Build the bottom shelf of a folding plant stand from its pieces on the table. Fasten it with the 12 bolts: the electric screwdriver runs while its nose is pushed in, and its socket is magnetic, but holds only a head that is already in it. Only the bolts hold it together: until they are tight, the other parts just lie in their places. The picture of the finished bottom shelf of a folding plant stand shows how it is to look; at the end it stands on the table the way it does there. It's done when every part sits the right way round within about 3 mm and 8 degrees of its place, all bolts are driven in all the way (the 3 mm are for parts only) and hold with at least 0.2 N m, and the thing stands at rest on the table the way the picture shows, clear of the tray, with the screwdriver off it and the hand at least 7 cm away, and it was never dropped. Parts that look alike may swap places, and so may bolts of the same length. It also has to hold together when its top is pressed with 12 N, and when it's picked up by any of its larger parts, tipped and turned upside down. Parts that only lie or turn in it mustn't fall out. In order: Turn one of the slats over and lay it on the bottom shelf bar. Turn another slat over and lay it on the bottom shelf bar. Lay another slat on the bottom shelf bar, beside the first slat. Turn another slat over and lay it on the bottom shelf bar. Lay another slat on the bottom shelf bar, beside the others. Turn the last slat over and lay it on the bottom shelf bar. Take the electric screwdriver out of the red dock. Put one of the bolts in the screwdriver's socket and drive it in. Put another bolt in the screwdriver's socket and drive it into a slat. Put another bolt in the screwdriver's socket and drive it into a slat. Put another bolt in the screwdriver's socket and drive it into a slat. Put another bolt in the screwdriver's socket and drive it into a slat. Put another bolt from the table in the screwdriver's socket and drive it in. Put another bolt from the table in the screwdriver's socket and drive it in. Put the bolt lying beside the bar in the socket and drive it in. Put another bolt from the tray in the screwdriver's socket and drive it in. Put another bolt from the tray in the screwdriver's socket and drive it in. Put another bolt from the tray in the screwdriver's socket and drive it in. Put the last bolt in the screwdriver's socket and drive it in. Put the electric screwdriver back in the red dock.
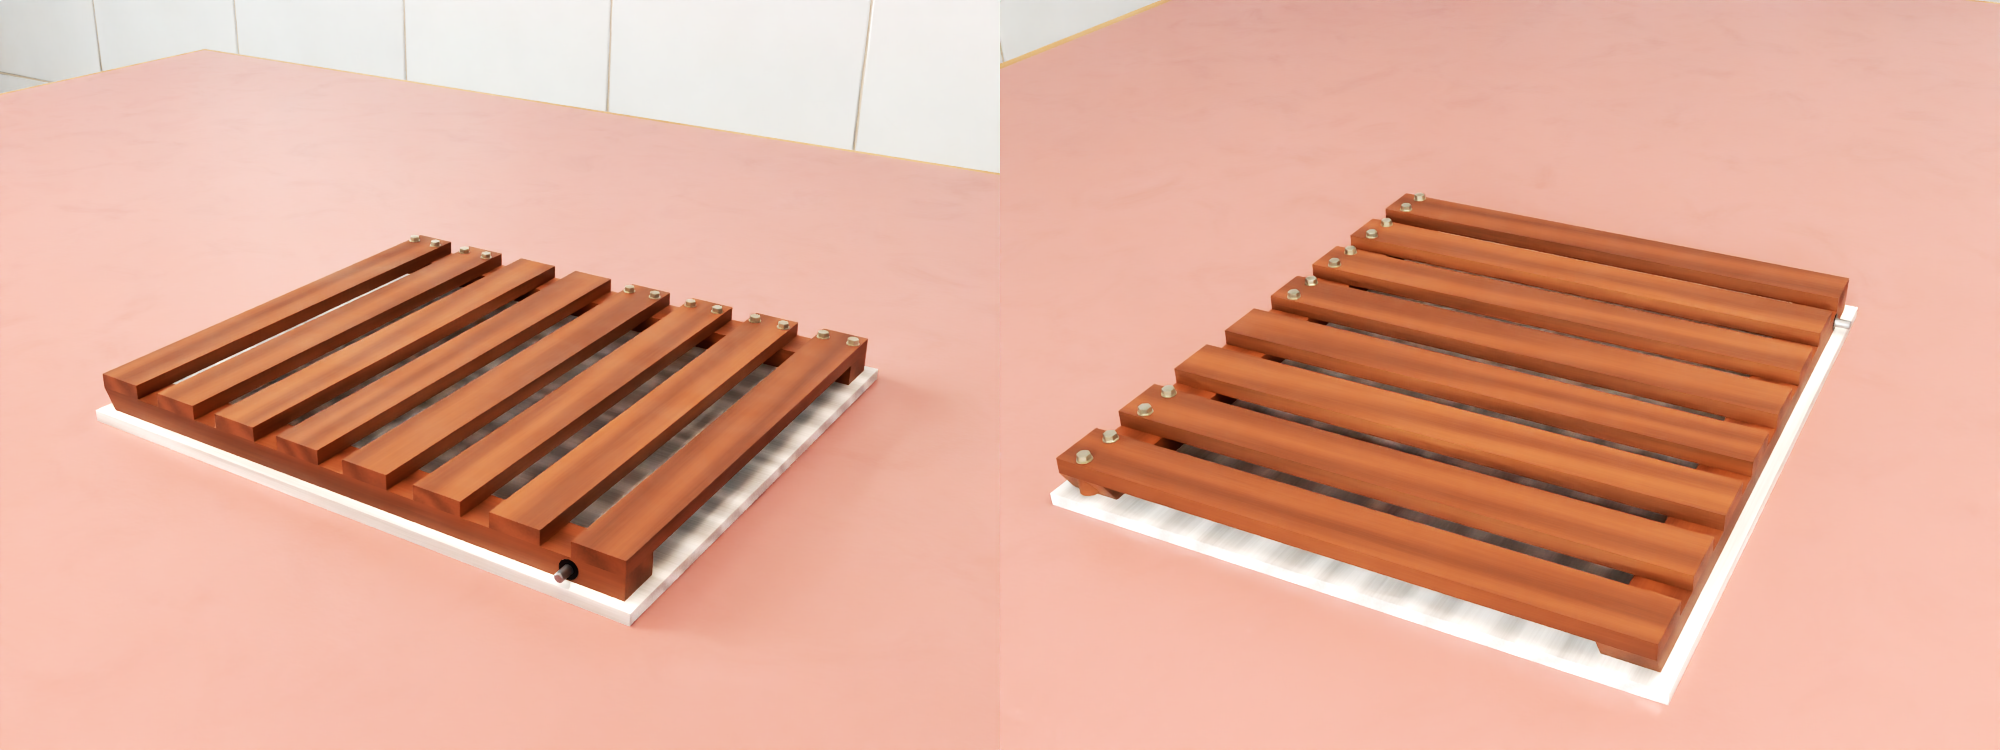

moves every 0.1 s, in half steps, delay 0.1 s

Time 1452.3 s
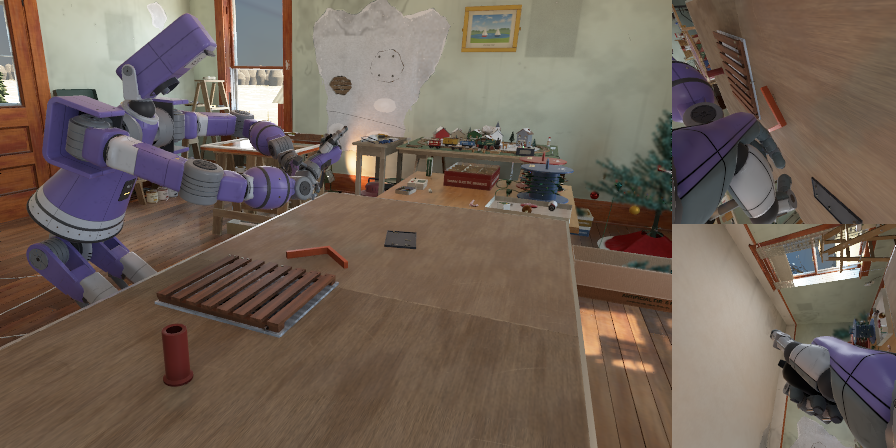C516 R492536612486430570599497517000t566595579i521534577m505529563r489528560e418561530 L486588622590542486530465589002t518465607i518440608m507457574r490459566e407542705

R482504416486512497500 L470484502498500502500
R475524402484514497500 L472474498498496506500
R471530406482514497500e453498408 L476466494497494510500
R471532406482514497500 L481456492495492514500
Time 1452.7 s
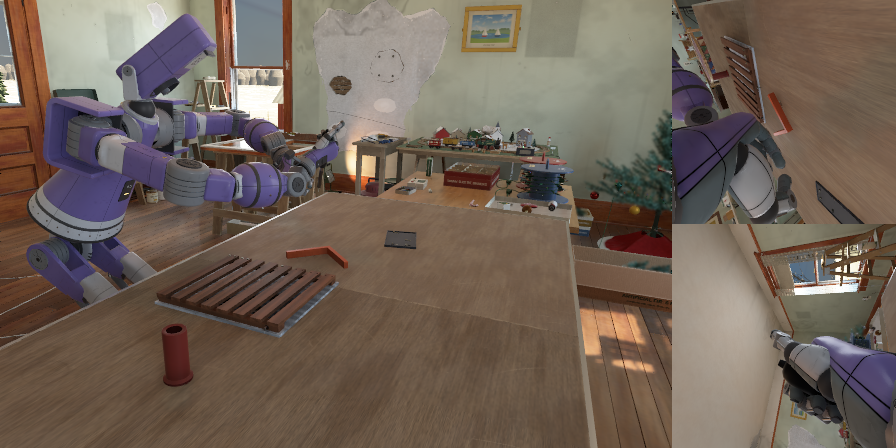C516 R490533599490435575599497511000t566595579i521534577m505529563r489528560e413559513 L480586622589543486530466589002t518465607i518440608m506456574r490460566e403541708

R471532406482514497500 L483450489493492517500
R471536404482514497500 L485448487492490519500
R470534401482514495500e441486431 L485448487495490518500
R471532404482514495500 L487448487495490518500e513474491
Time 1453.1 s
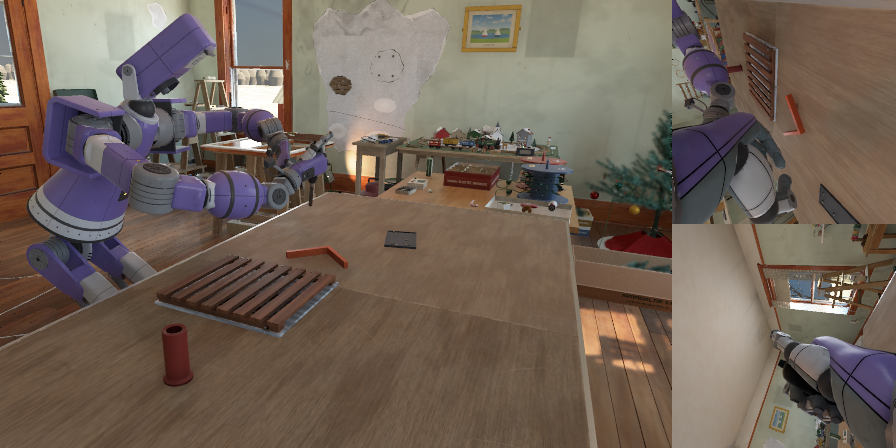C516 R483542576499446584600496499000t566595579i521534577m505529563r489528560e401558495 L476575620584553490527474593002t518465607i518440608m506456574r490460566e403538708

R473530404482514497500 L487448487494490520500
R473532406484512497500 L487450487494490520500
R473536404484514497500 L487450487492490519500
R473534414484512497500 L487448487493490517500
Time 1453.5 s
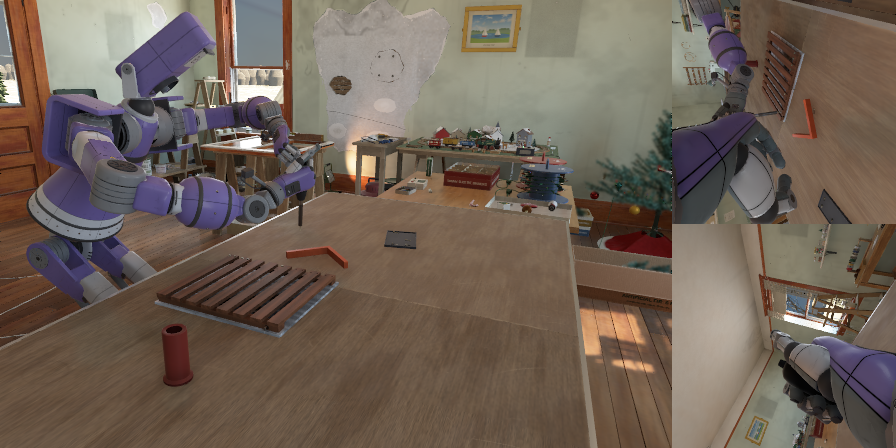C516 R478550555507457590599493489000t566595579i521534577m505529563r489528560e388555483 L472564617576564494523482596002t518465607i518440608m506456574r490460566e406533706

R475534428486510497500 L487452489495490518500
R484538453490508497500 L489458491495492516500
R490542473 L491464491495494514500
R497538492498500500500 L494474494497494510500
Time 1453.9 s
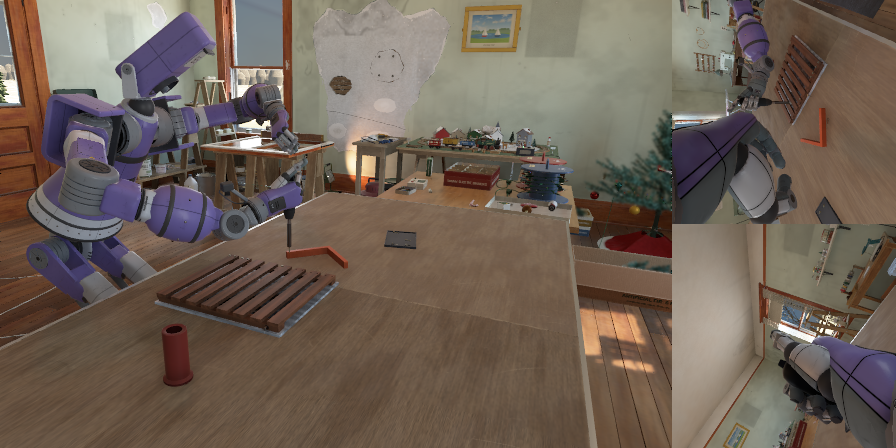C516 R473558540514466593598490481000t566595579i521534577m505529563r489528560e378554477 L469554615568573495519489598002t518465607i518440608m506456574r490460566e409529703

R500532498498500500500 L498482496e502486494
R500520502e508504503 L498492498498498502500
hold
L500498502500500500500
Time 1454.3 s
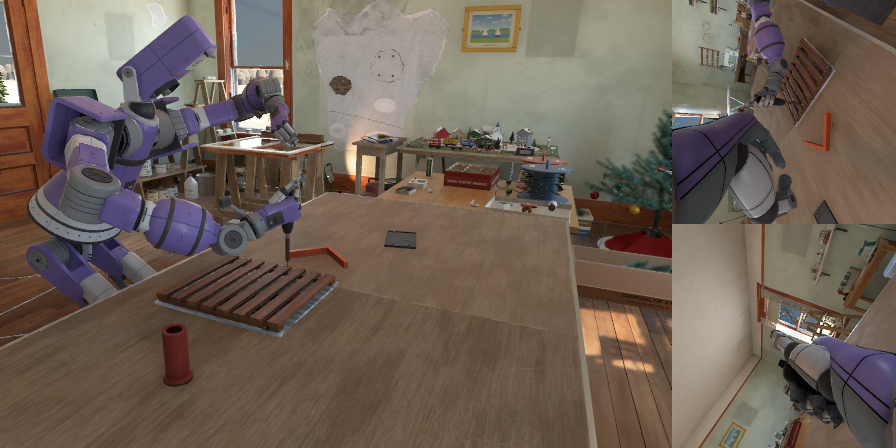C516 R472566539514467593598490481000t566595579i521534577m505529563r489528560e378557478 L468550614564576496516492598002t518465607i518440608m506456574r490460566e410526702

hold
hold
hold
hold
hold
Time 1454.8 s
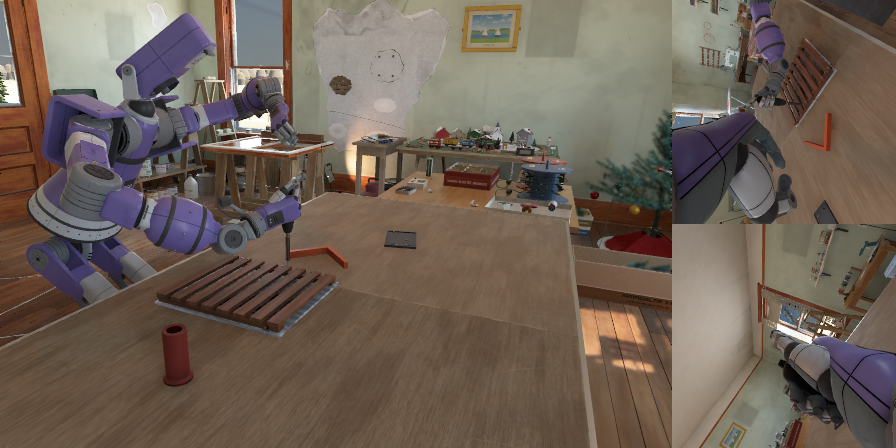C516 R472565539514466593598489481000t566595579i521534577m505529563r489528560e379556478 L468550614564576496516492598002t518465607i518440608m506456574r490460566e409526702

hold
hold
hold
R500500500
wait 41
R500500500498502500500
R500502498498504500500
R500504498
hold
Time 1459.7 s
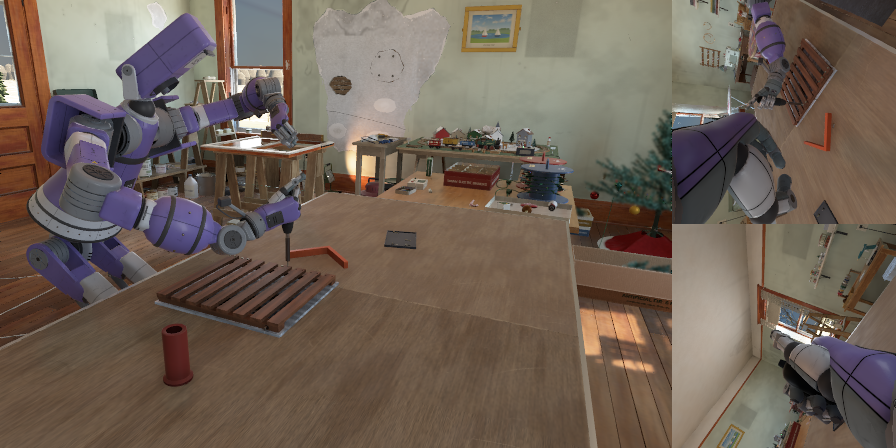C516 R473566538516467593597489480000t566595579i521534577m505529563r489528560e379557478 L468550614564576496516492598002t518465607i518440608m506456574r490460566e409526702

R500502502500498500500
hold
R500502500500498500500
R500502500498496500500
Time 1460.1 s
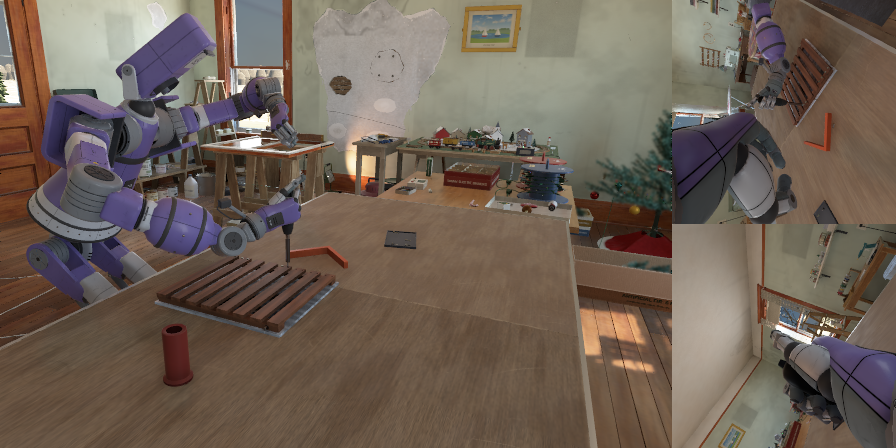C516 R473566538515466593597489481000t566595579i521534577m505529563r489528560e379557478 L468550614564576496516492598002t518465607i518440608m506456574r490460566e409526702

hold
R500502500
hold
hold
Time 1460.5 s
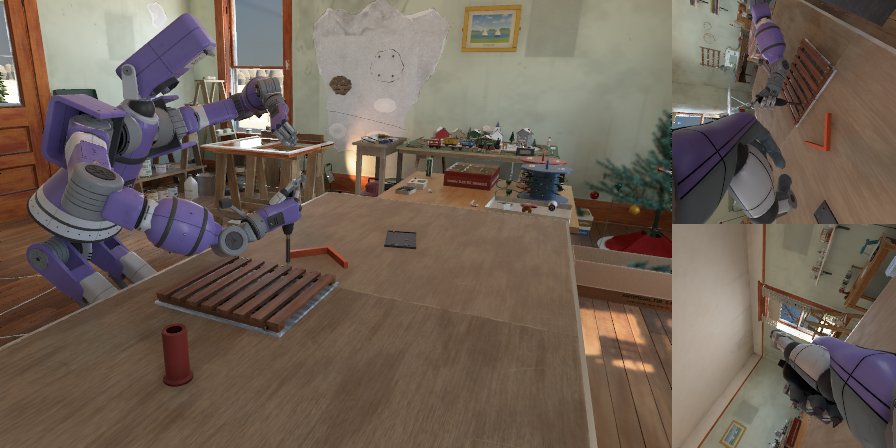C516 R472566539513467594598489482000t566595579i521534577m506529563r489528560e379557478 L468550614564576496516492598002t518465607i518440608m506456574r490460566e409526702

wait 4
R500500498
R500498498
R498496498
R498494500500496500500
R498496502500494500500
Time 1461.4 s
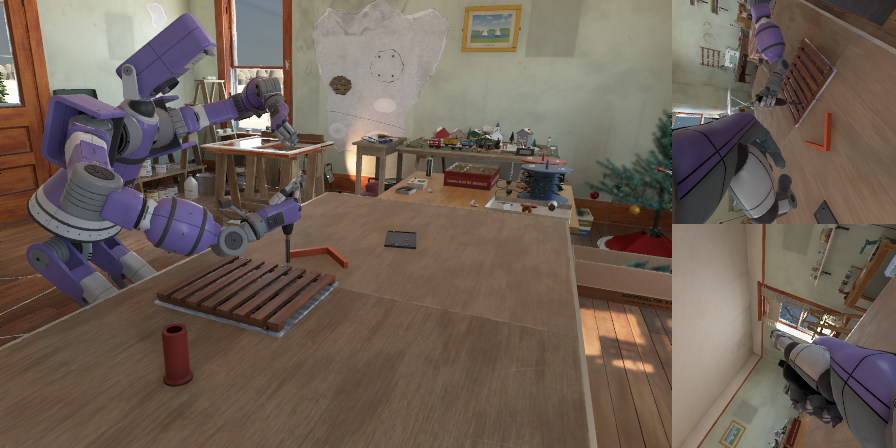C516 R472566538513467594598489483000t566595579i521534577m505529563r489528560e379557478 L468550614564576496516492598002t518465607i518440608m506456574r490460566e409526702

R498498502500498500500
R500500500
R500500500500502500500
R500500500500502500500
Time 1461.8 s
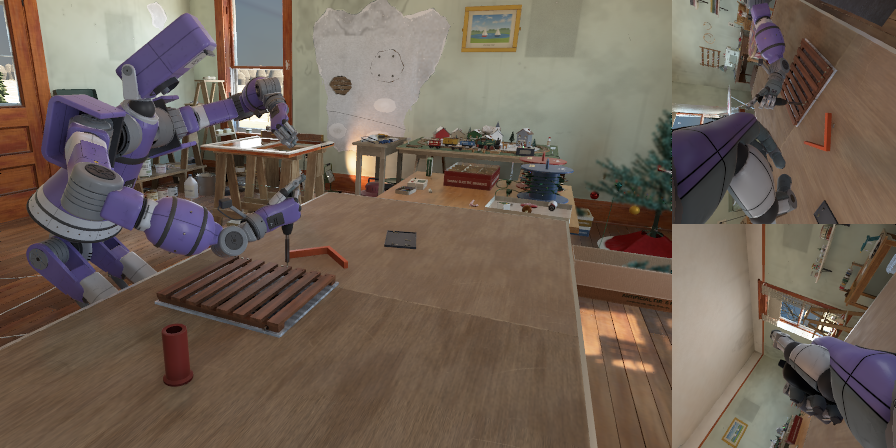C516 R472566538512467594598489484000t566595579i521534577m505529563r489528560e379556478 L468550614564576496516492598002t518465607i518440608m506456574r490460566e409526702

R502502500500504500500
hold
hold
hold
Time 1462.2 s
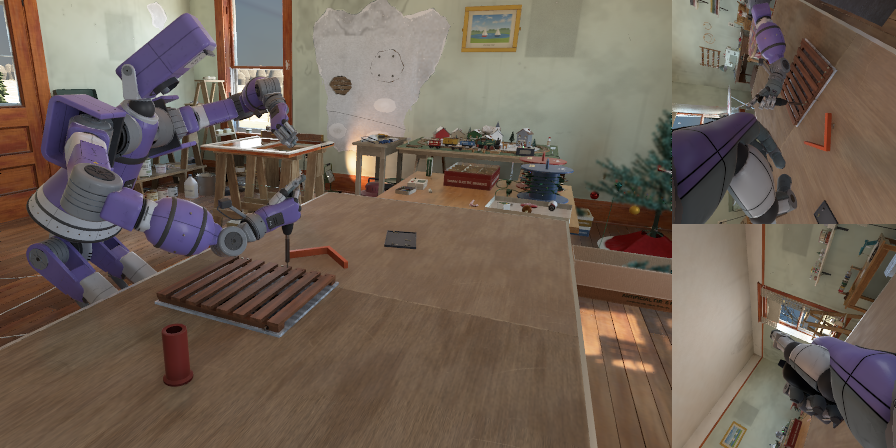C516 R472566538514466593598489482000t566595579i521534577m506529563r489528560e379557478 L468550614564576496516492598002t518465607i518440608m506456574r490460566e409526702

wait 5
R500500500
R500498500
R500496500
R500494498500504500500
R502496498
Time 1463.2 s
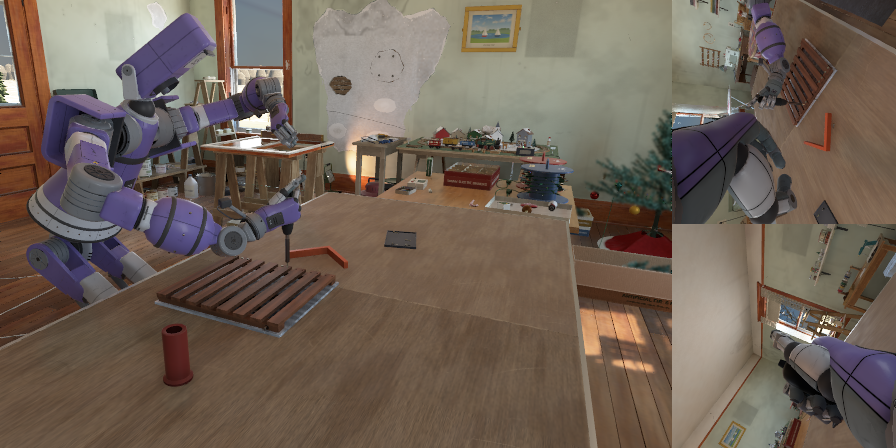C516 R472566538514467593598490482000t566595579i521534577m505529563r489528560e379557478 L468550614564576496516492598002t518465607i518440608m506456574r490460566e409526702

hold
R500500500
R498500500500498500500
R498500500500496500500
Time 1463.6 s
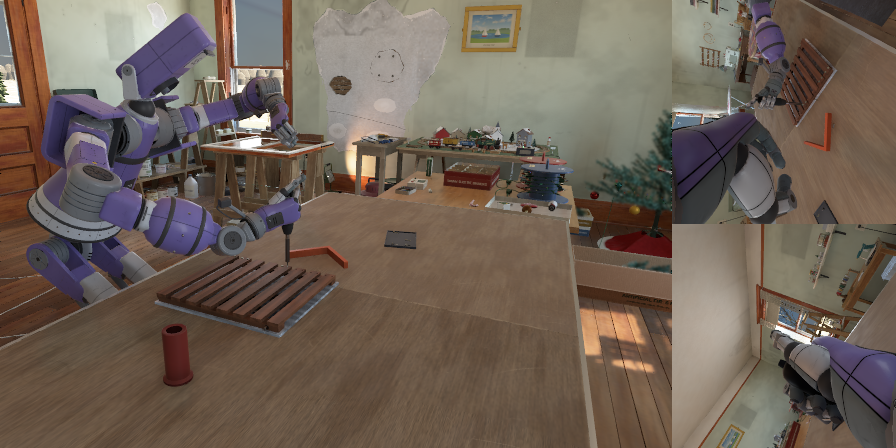C516 R473566538515467593597490480000t566595579i521534577m505529563r489528560e379557478 L468550614564576496516492598002t518465607i518440608m506456574r490460566e409526702

R500500502
R500502502498498500500
hold
hold
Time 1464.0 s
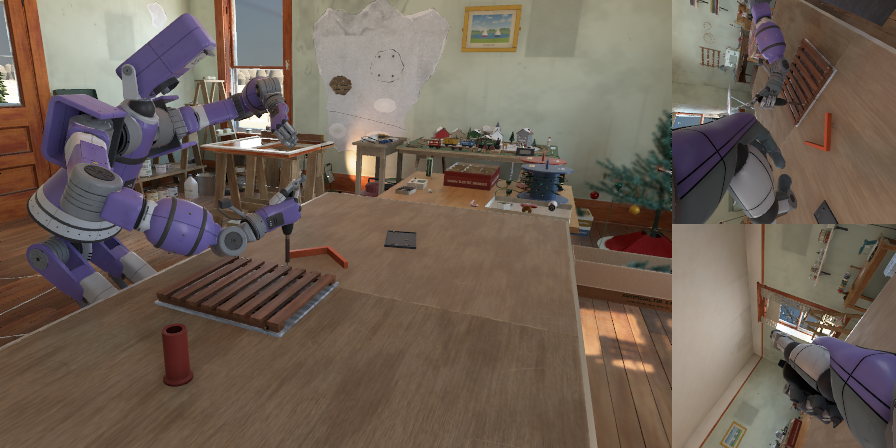C516 R472566538513467593598489482000t566595579i521534577m506529563r489528560e379557478 L468550614564576496516492598002t518465607i518440608m506456574r490460566e409526702

hold
hold
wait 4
R500500500
R500496500
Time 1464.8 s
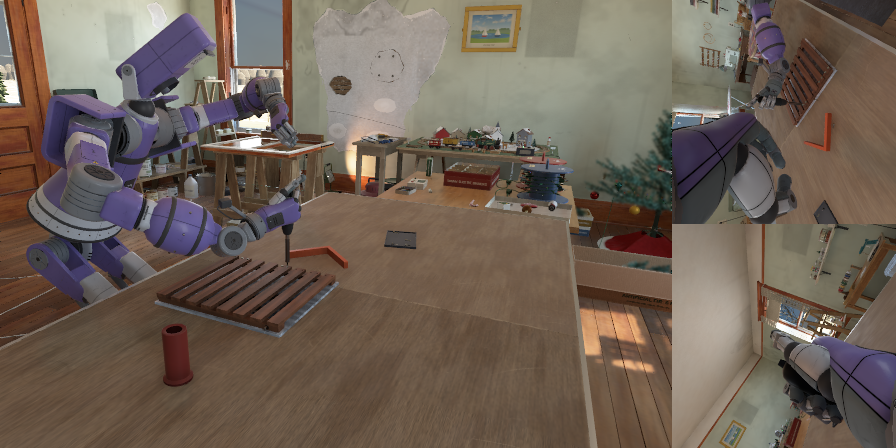C516 R472566538513467593598489482000t566595579i521534577m506529563r489528560e379557478 L468550614564576496516492598002t518465607i518440608m506456574r490460566e409526702

R500496500500498500500
R498496502500494498500
R498498504
R500498502500500500500
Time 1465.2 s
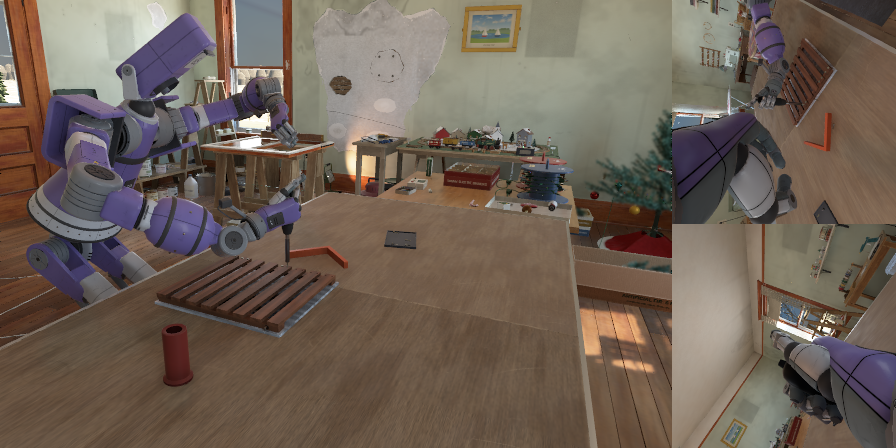C516 R472566538512467594598489484000t566595579i521534577m505529563r489528560e379557478 L468550614564576496516492598002t518465607i518440608m506456574r490460566e409526702

hold
R500500500500504500500
hold
R500500500498502500500
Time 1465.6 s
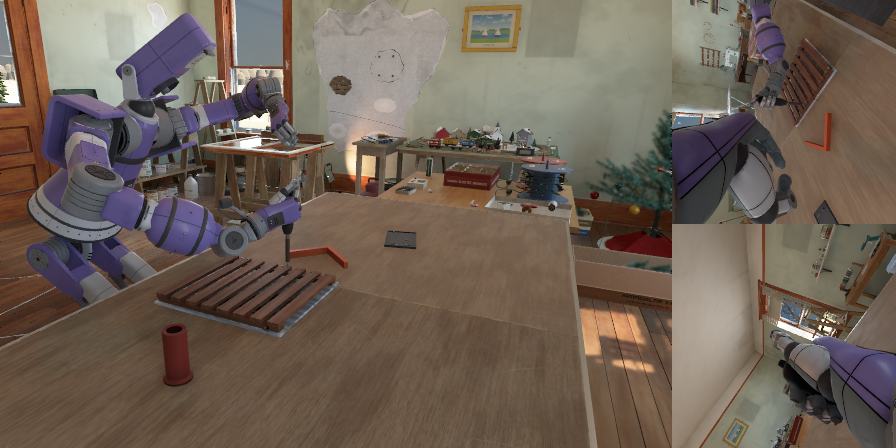C516 R472566539512466593598489483000t566595579i521534577m505529563r489528560e379557478 L468550614564576496516492598002t518465607i518440608m506456574r490460566e409526702

R500500500498502500500
hold
hold
hold
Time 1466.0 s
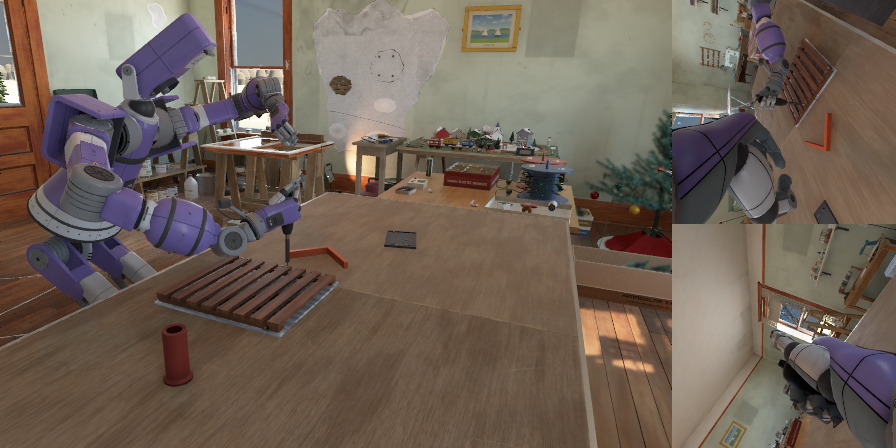C516 R472566539514467593598489482000t566595579i521534577m505529563r489528560e379557478 L468550614564576496516492598002t518465607i518440608m506456574r490460566e409526702

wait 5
R500498500
R502496500
R502496498500504500500
R502496498
hold
R500500500
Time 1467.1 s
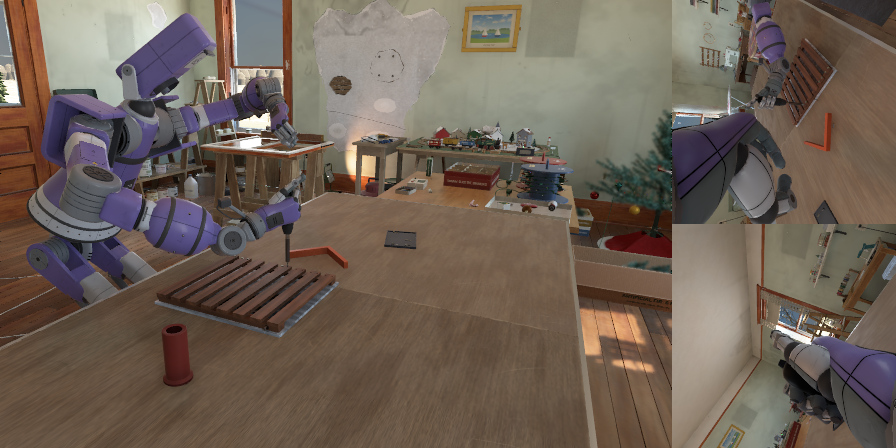C516 R473566538515466593597489480000t566595579i521534577m505529563r489528560e379557478 L468550614564576496516492598002t518465607i518440608m506456574r490460566e409526702

R500502500498498500500
R500502500
R500500500500496500500
R498502500
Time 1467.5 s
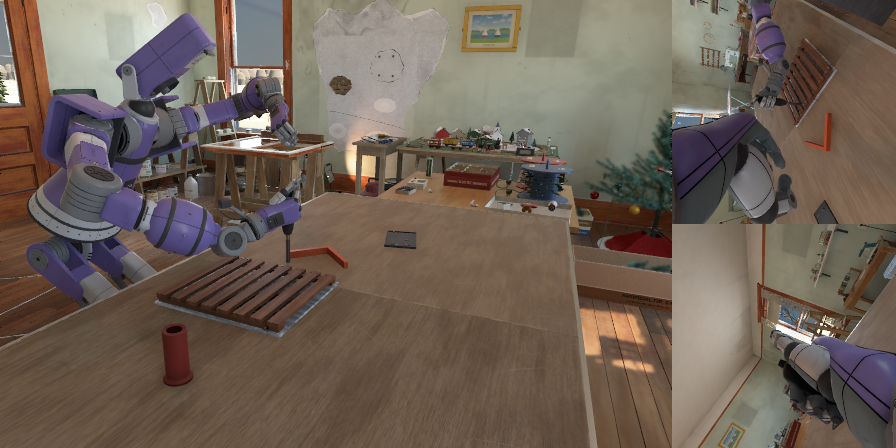C516 R473566538514467593598489481000t566595579i521534577m505529563r489528560e379557478 L468550614564576496516492598002t518465607i518440608m506456574r490460566e409526702

hold
hold
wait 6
R500502500
R500506500
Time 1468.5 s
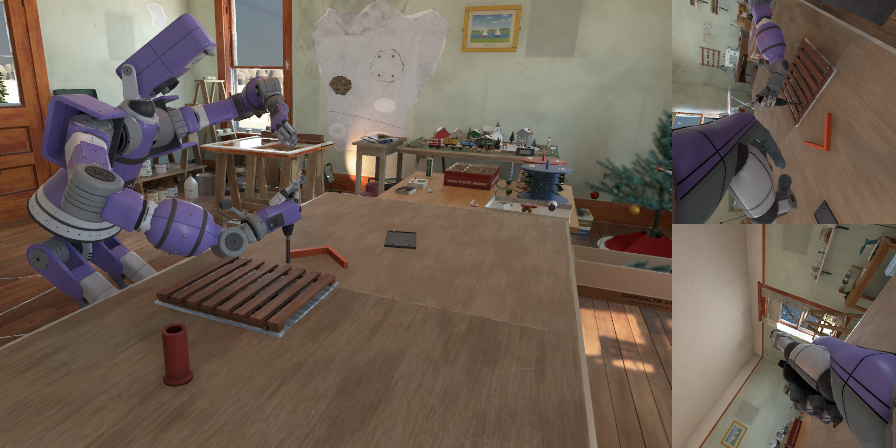C516 R472567538513466593598489482000t566595579i521534577m505529563r489528560e379557478 L468550614564576496516492598002t518465607i518440608m506456574r490460566e409526702

R500510502
R500510502
R500512500
R500512500
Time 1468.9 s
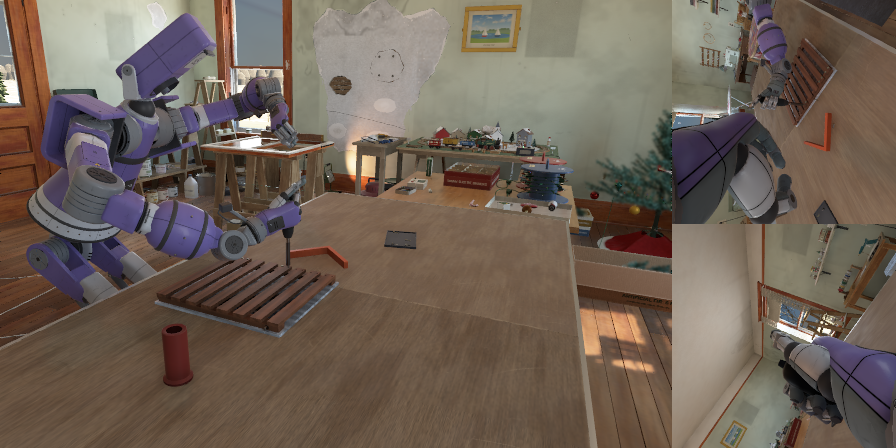C516 R472568538513466593598489482000t566595579i521534577m505529563r489528560e380558479 L468550614564576496516492598002t518465607i518440608m506456574r490460566e409526702

R500516500
R500518500
hold
hold
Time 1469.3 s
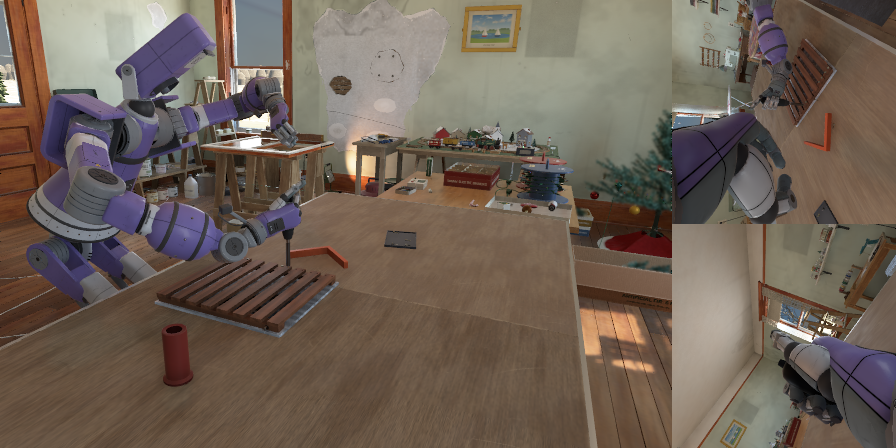C516 R472569538513467594598488483000t566595579i521534577m506529563r489528560e380559479 L468550614564576496516492598002t518465607i518440608m506456574r490460566e409526702

hold
hold
R500512498
hold
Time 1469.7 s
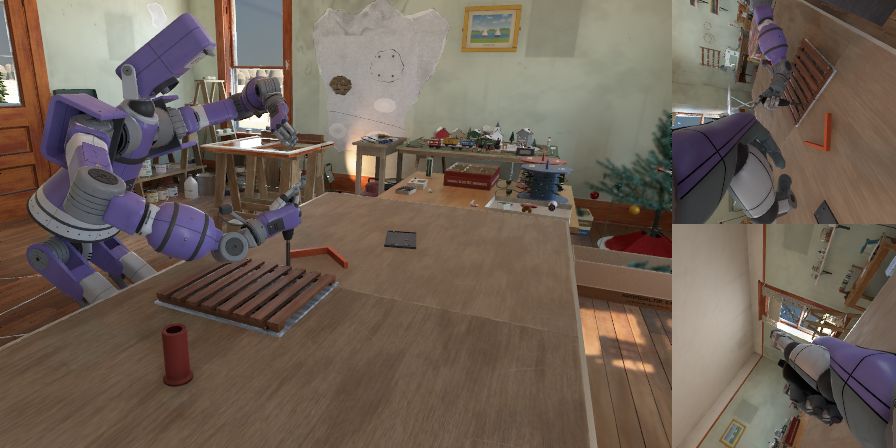C516 R472570538513467594598488483000t566595579i521534577m506529563r489528560e380559479 L468550614564576496516492598002t518465607i518440608m506456574r490460566e409526702

R500514498
hold
hold
hold
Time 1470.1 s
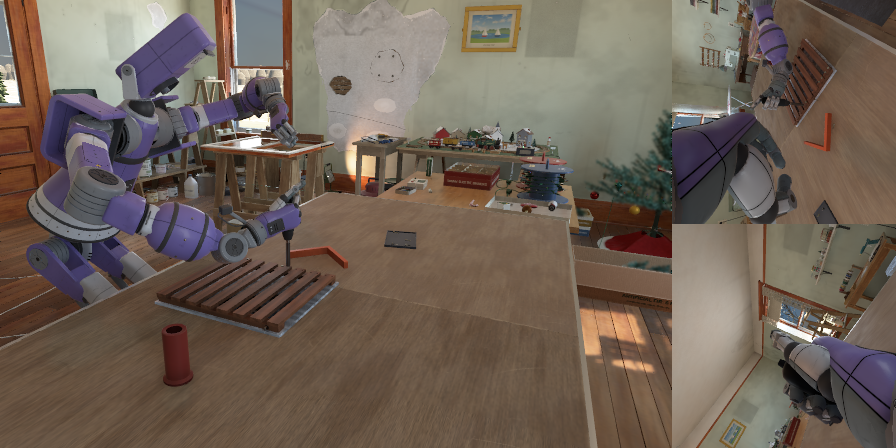C516 R472570538513467594598488483000t567595579i521534577m506529563r489528560e380559479 L468550614564576496516492598002t518465607i518440608m506456574r490460566e409526702

hold
R502512498
hold
hold
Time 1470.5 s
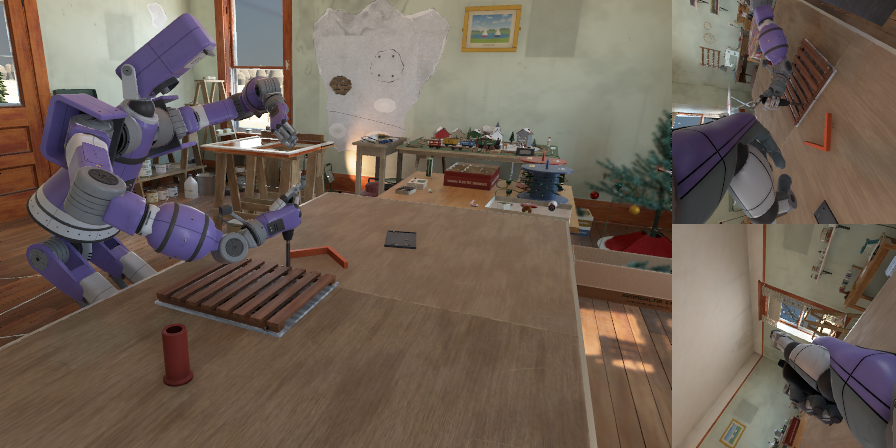C516 R472570538513467594598488483000t567595579i521534577m506529563r489528560e380559479 L468550614564576496516492598002t518465607i518440608m506456574r490460566e409526702

R500512498
hold
hold
R500514498
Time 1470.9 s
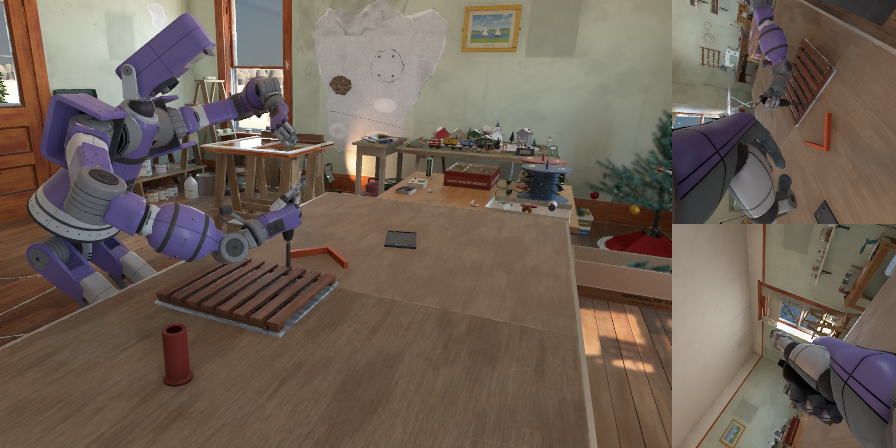C516 R472570539513467594598488483000t567595579i521534577m506529563r489528560e380559479 L468550614564576496516492598002t518465607i518440608m506456574r490460566e409526702

hold
hold
hold
hold
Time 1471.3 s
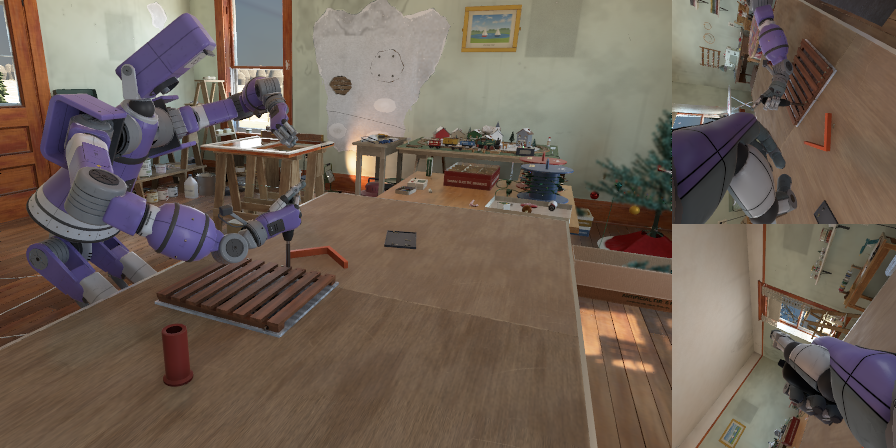C516 R472570539513468594598488483000t567595579i521534577m506529563r489528560e380559479 L468550614564576496516492598002t518465607i518440608m506456574r490460566e409526702

hold
hold
hold
R500512498
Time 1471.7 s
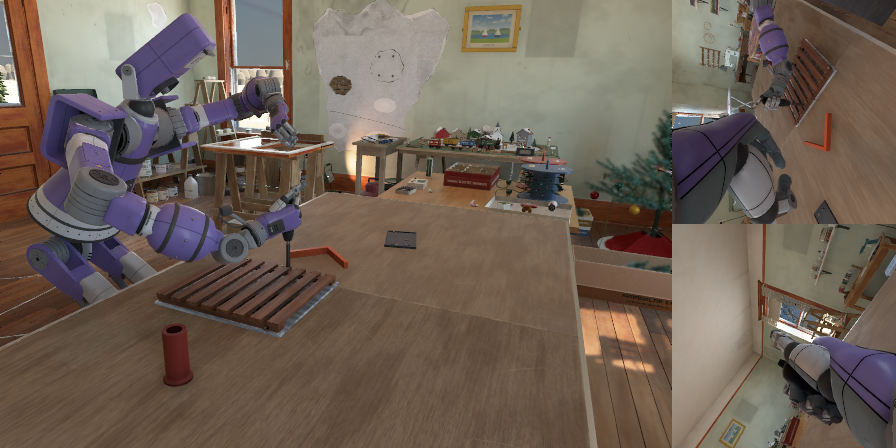C516 R472571539513468594598488483000t567595579i521534577m506529563r489528560e380559480 L468550614564576496516492598002t518465607i518440608m506456574r490460566e409526702

hold
R500514496
hold
hold
